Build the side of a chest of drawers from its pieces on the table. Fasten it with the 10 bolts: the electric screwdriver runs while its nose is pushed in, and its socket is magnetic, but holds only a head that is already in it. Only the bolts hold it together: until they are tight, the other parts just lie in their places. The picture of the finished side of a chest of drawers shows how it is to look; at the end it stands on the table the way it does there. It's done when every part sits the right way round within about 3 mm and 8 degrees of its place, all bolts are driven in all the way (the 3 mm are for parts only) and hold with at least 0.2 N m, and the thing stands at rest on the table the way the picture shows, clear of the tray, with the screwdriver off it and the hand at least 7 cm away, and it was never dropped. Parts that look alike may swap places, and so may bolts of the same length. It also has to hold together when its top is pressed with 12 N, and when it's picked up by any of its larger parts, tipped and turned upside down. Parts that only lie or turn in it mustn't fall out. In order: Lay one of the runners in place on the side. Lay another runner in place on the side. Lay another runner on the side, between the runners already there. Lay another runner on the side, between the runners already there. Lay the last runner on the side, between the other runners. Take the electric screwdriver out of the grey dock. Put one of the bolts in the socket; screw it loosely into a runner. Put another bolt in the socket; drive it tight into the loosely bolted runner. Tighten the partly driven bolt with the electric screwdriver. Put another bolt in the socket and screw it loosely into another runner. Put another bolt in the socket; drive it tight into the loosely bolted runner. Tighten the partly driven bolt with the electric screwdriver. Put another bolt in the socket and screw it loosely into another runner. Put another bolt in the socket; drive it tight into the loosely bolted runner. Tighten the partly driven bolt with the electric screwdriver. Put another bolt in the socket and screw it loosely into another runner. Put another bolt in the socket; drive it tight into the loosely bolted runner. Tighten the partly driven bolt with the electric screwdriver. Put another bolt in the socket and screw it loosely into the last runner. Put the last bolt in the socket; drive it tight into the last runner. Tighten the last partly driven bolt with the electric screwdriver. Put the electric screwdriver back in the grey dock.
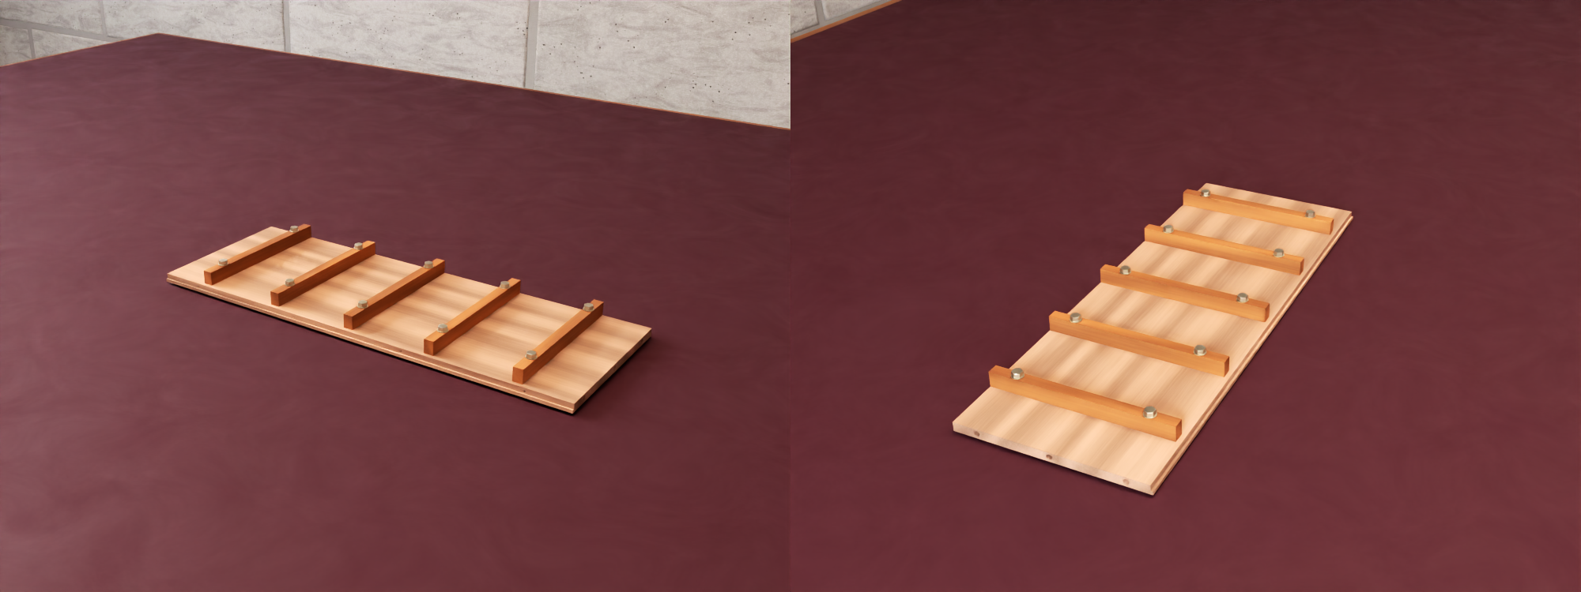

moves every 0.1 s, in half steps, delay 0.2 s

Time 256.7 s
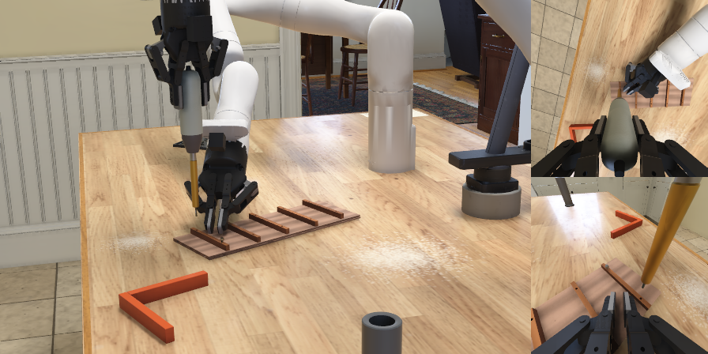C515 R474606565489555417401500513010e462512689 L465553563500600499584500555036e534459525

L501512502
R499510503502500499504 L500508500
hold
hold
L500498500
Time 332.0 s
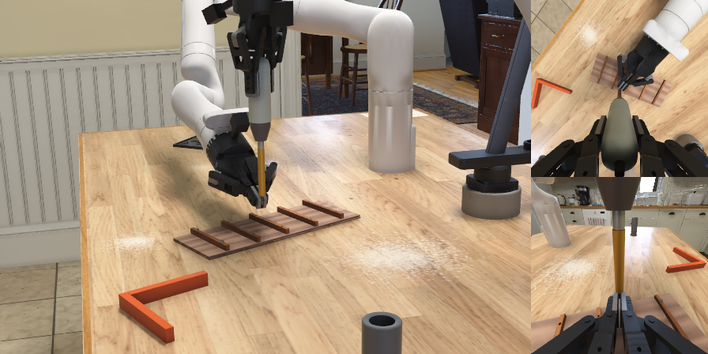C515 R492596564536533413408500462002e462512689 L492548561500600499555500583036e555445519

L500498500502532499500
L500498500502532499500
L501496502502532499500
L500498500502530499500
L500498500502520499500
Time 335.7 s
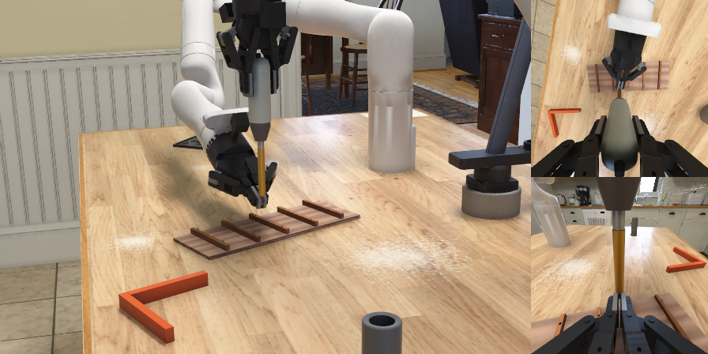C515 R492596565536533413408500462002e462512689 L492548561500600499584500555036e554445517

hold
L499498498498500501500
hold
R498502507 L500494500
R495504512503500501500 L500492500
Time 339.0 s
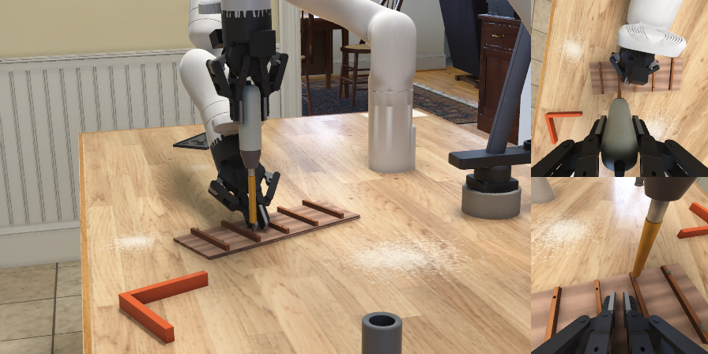C515 R491606568529566431408500462010e471487667 L488557557500600500584500555036e549447516

hold
hold
hold
hold
hold
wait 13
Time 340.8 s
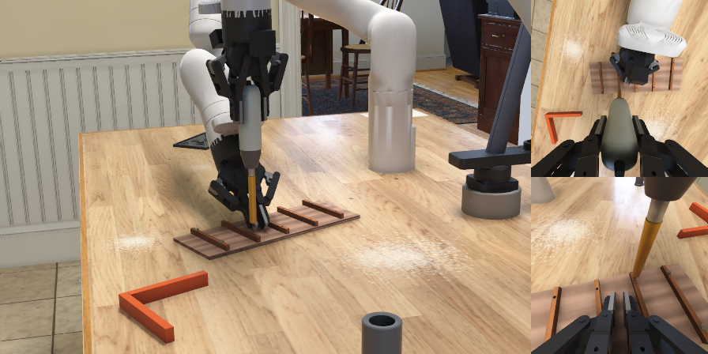C515 R491606568529566431408500462010e471487667 L488557557500600500584500555036e549447516

hold
hold
hold
hold
hold
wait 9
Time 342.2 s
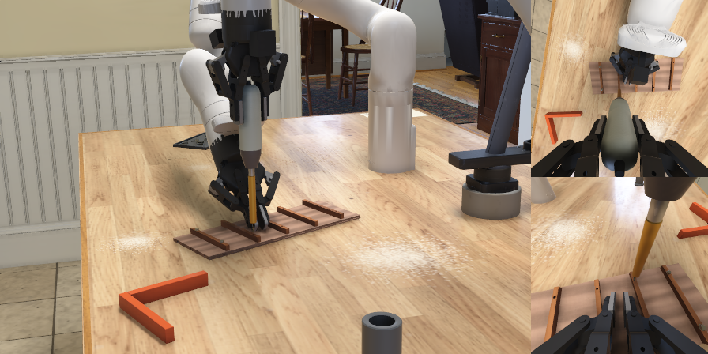C515 R491606568529566431408500462010e471487667 L488557557500600500584500555036e549447516

hold
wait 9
L500500500
hold
L500500500
L500500500
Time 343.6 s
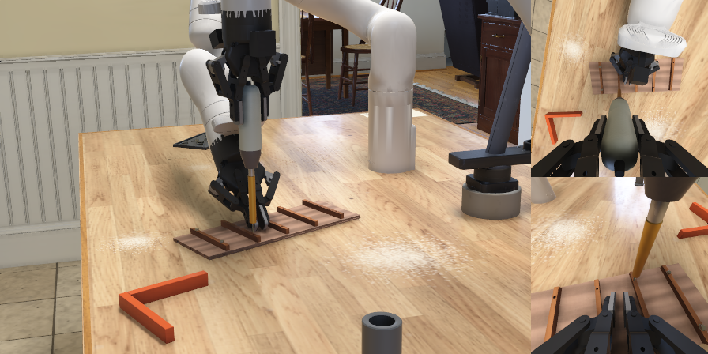C515 R491606568529566431408500462010e471487667 L488558557500600500584500555036e549447516

hold
L500500500
L500500500
L500502500
hold
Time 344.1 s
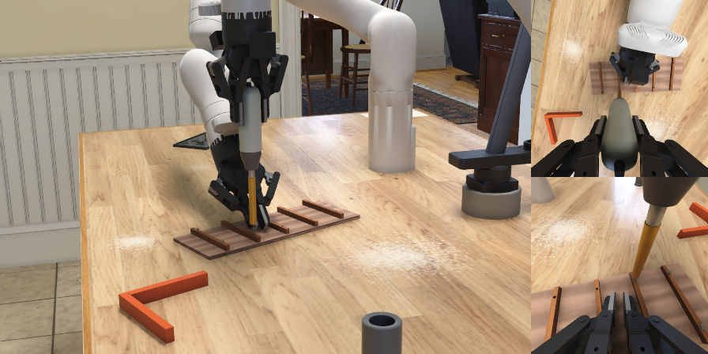C515 R491606568529566431408500462010e471487667 L488558557500600500584500555036e549448516

L500502500
L500504500
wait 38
L500502500
L500500500
L500498500
L498496501
hold
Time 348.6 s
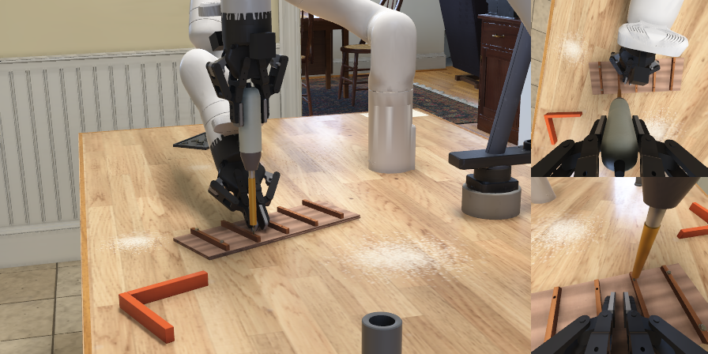C515 R491606568529566431408500462010e471487667 L488558557500600499584500555036e549448516

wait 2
L500498500
L500500500
L499502498
L499502498
L500500500
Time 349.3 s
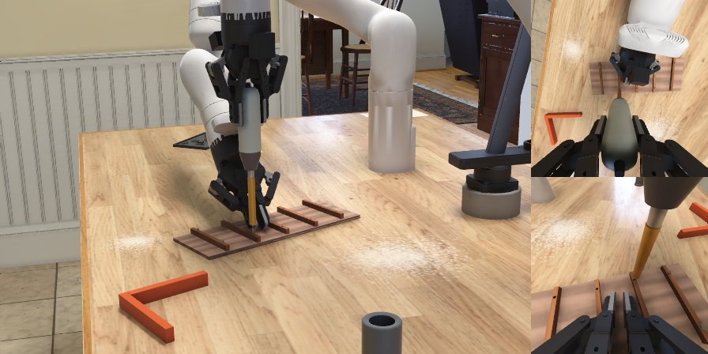C515 R491606568529566431408500462010e471487667 L488558557500600500584500555036e549448516

hold
hold
L500498500
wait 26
L500500500
L500502500
L500504500
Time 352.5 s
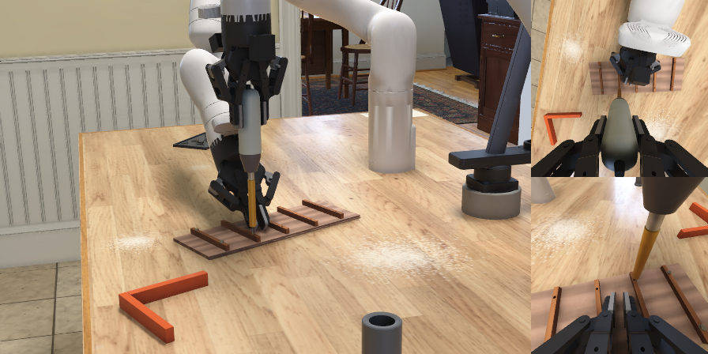C515 R491606568529566431408500462010e471487667 L488559557500600500584500555036e548448516

L500504500
L500504500
hold
hold
L499498498
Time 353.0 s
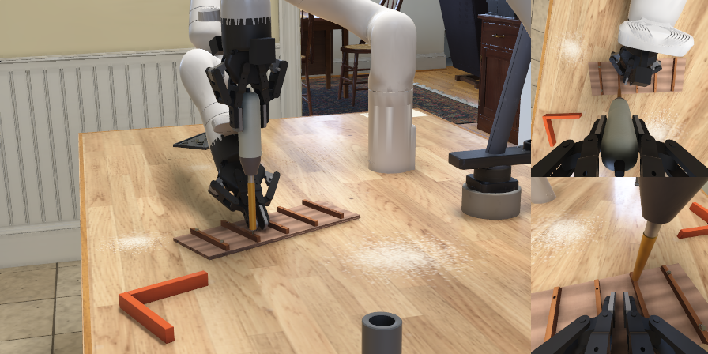C515 R491606568529566431408500462010e471487667 L488560557500600500584500555036e548448516

L501500497
L503500497
L504500499
L501500504
L499500504
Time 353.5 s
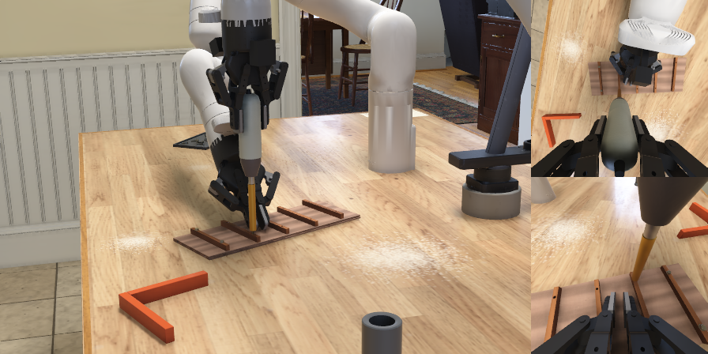C515 R491606568529566431408500462010e471487667 L488561556500600500584500555036e548448516

L497500503
L497500499
L498500494
L501500496
L504500499
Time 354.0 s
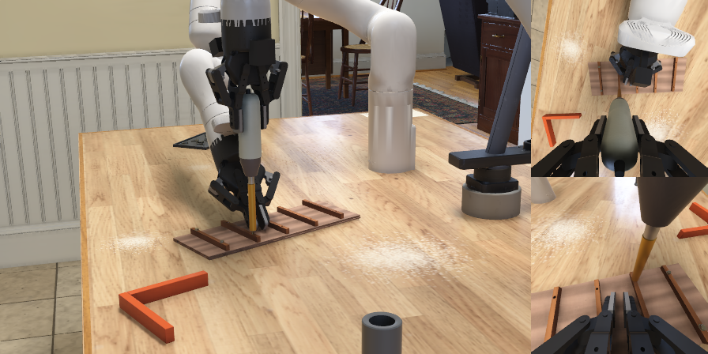C515 R491606568529566431408500462010e471487667 L488561557501600499584500555036e548448516

L504498501
L501498502
hold
hold
hold
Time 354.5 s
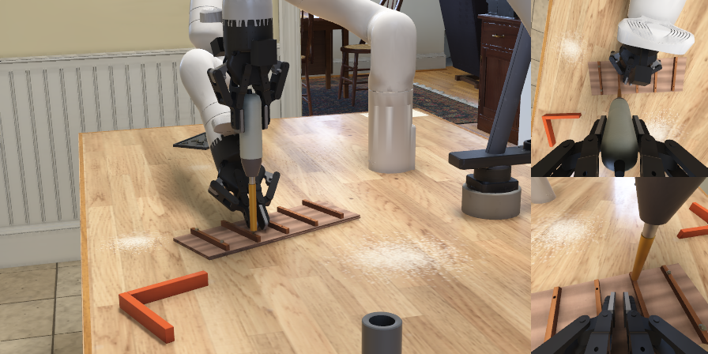C515 R491606568529566431408500462010e471487667 L489561557500600500584500555036e548448516

hold
hold
hold
hold
hold
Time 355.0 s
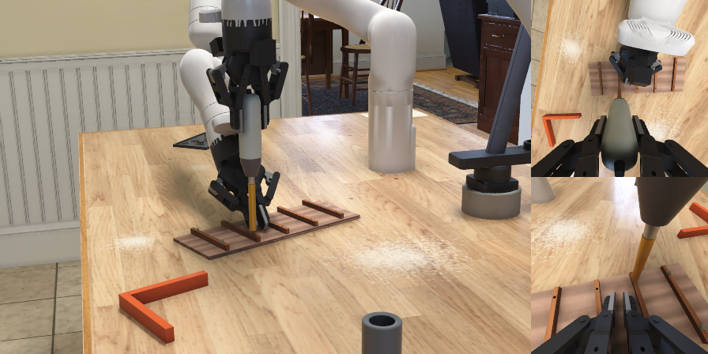C515 R491606568529566431408500462010e471487667 L488561557500600500584500555036e548448516

hold
hold
hold
hold
hold
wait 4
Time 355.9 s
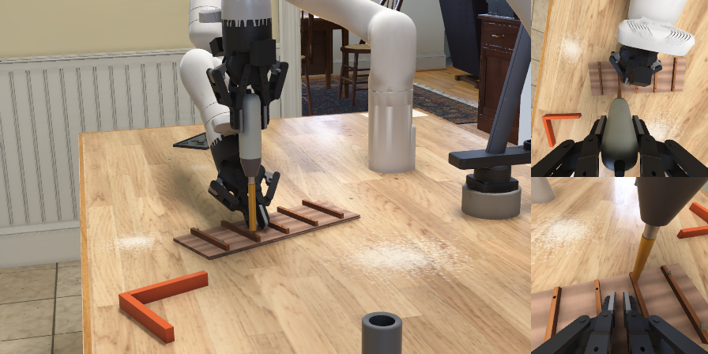C515 R491606568529566431408500462010e471487667 L488561557500600500584500555036e548448516

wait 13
L501502497
L501506497
L503510497
L504512499
L504512499
hold
hold
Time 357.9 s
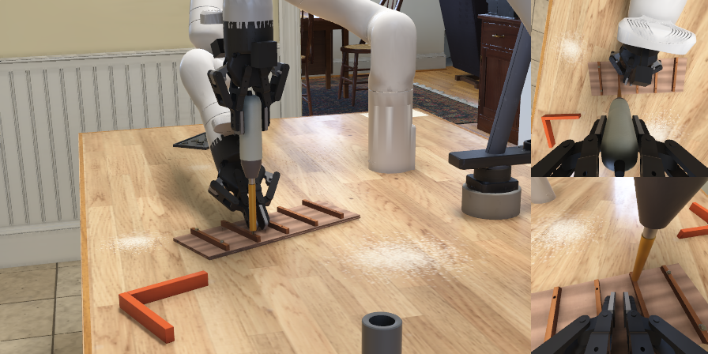C515 R491606568528566431408500462010e471487667 L489561557499600500584500555036e548448516

hold
hold
hold
L502510499
hold
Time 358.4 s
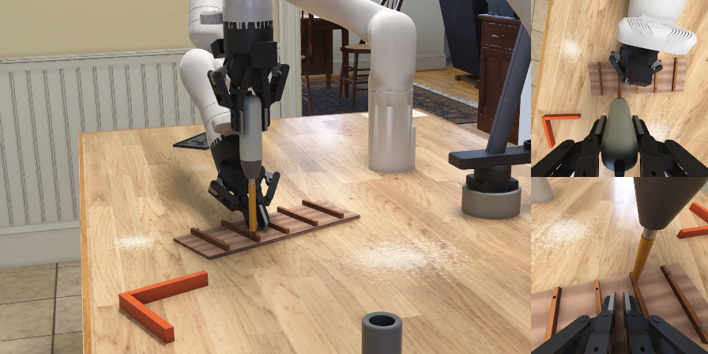C515 R491606568528566431408500462010e471487667 L489561557500600500584500555036e548448516

hold
hold
hold
hold
hold
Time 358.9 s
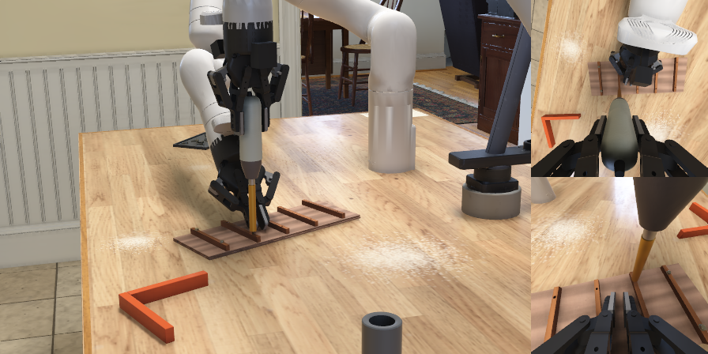C515 R491606568528566431408500462010e471487667 L489562557500600500584500555036e548448516

hold
hold
hold
hold
hold
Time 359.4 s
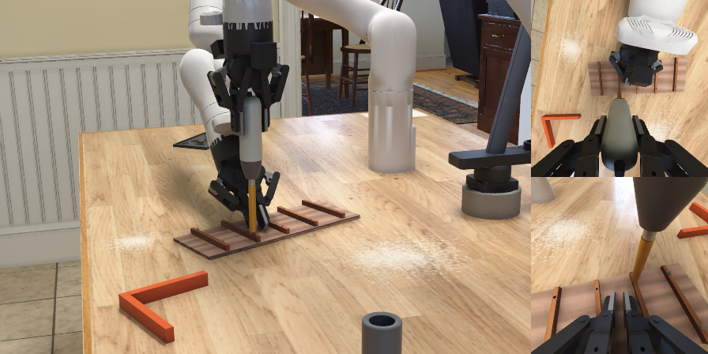C515 R491606568528566431408500462010e471487667 L489562557500600500584500555036e548448516

hold
hold
hold
hold
hold
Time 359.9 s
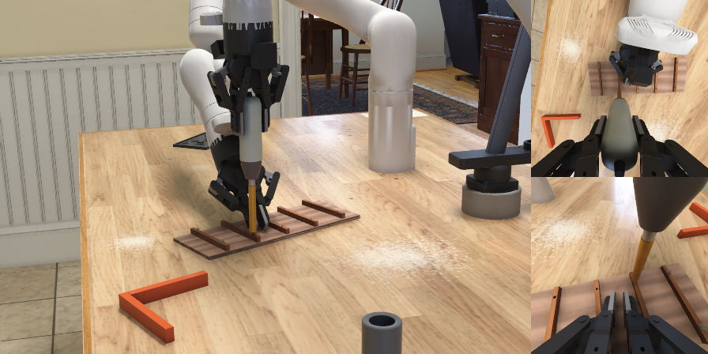C515 R491606568528566431408500462010e471487667 L489562557500600500584500555036e548448516

hold
hold
hold
hold
hold
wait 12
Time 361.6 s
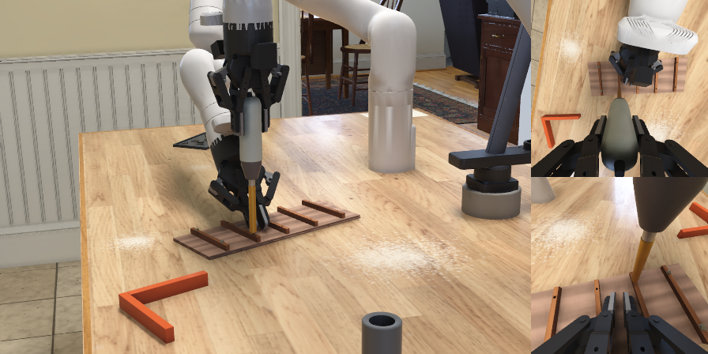C515 R491606568528566431408500462010e471487667 L489562557500600500584500555036e548448516

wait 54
L500502500
L498496501
L498490501
L500480500
L500470500
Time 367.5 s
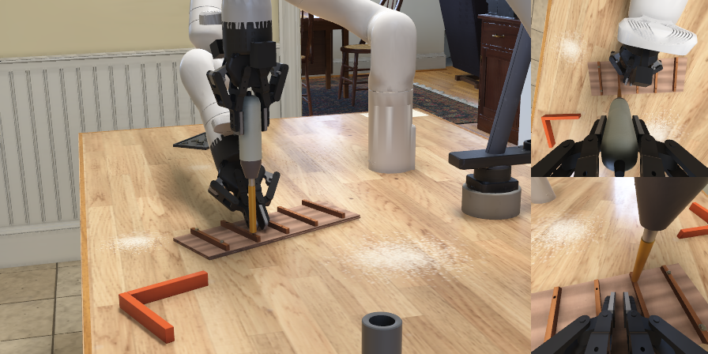C515 R491606568529566431408500462010e471487667 L488562557500600500584500555036e548448516

L498470501
R499502503 L498476501
R499490503 L500476500
R497468509 L500480500
R492444520 L500486500
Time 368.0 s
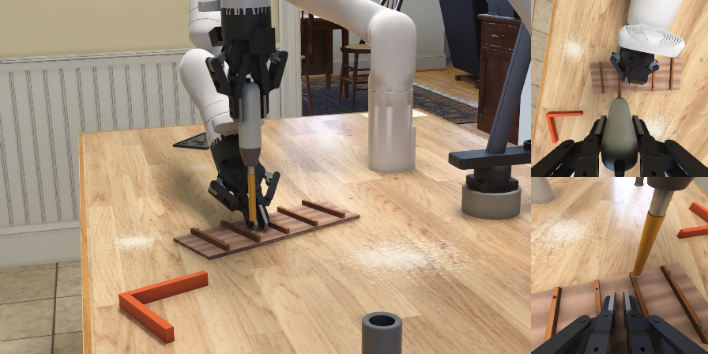C515 R491606568528567431408500462010e471487667 L488556557500600500584500555036e550447516

R483442543502498499500 L500492500
R475452565503496501500 L498494501
R472470583505490503500
R472486595509484503500
R474498601512480505500
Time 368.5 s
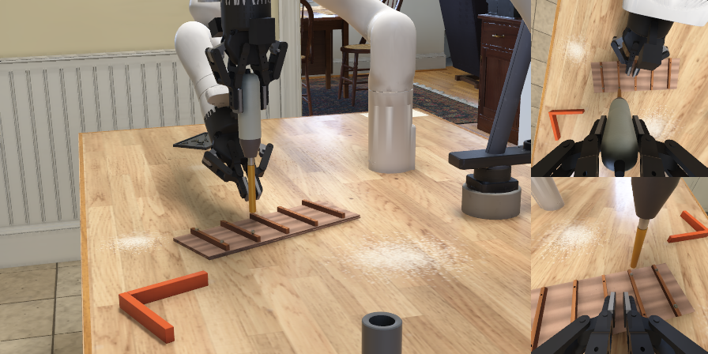C515 R488594577528568432408500461010e481473670 L488553557500600500584500555036e551447515

R474504603514480506500
R477506604515478508500e519482500
R475506605515478508500
R475506605515478508500
R473504604513478508500
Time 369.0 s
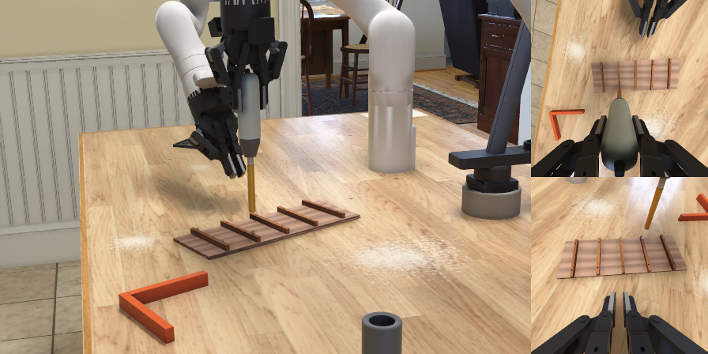C515 R481593603534576445416499446010e488465674 L488553557500600500584500555036e550447515

R474504603514476510500
R476504607514478510500
R475502605512478511500
R475504605512478511500e509494510
R474502601512478511500
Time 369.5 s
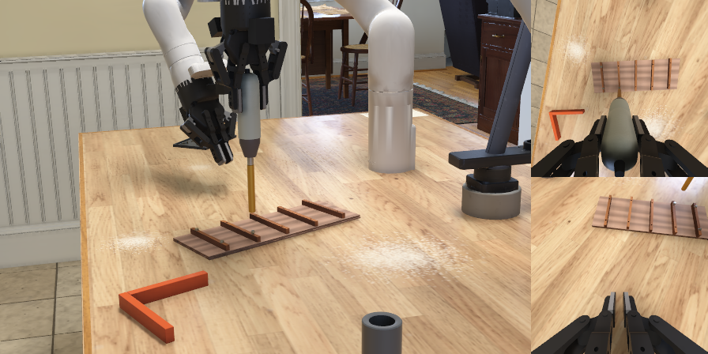C515 R474593631536585461428499431010e491463679 L488553557500600500584500555036e550447515

R474502601512478511500
R472504602513478513500
R474506601511478513500
R474504603509478514500
R474502603509478514500
